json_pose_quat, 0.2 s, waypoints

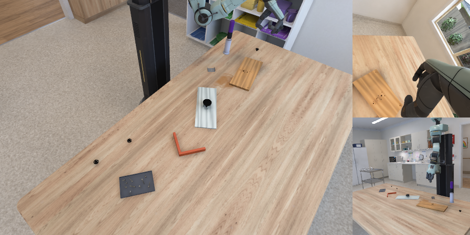R 543 222 290, -10 -28 -96, 91 35 -20, 30, tips 22 22 130, 22 90 131, 8 53 90, -13 49 80. Base. Camera 870 -972 945, -39 49 -78, 78 63 0
{"arm": {"position": [0.543, 0.222, 0.290], "rotation": [0.035, 0.549, 0.822, -0.146], "gripper": 0.030, "thumb": [0.022, 0.022, 0.130], "index": [0.022, 0.090, 0.131], "middle": [0.008, 0.053, 0.090], "ring": [-0.013, 0.049, 0.080]}, "base": [0.000, 0.000, 0.000]}

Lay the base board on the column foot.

{"arm": {"position": [0.538, 0.223, 0.264], "rotation": [0.050, 0.432, 0.873, -0.220], "index": [0.022, 0.091, 0.131]}, "base": [0.000, 0.000, -0.001]}
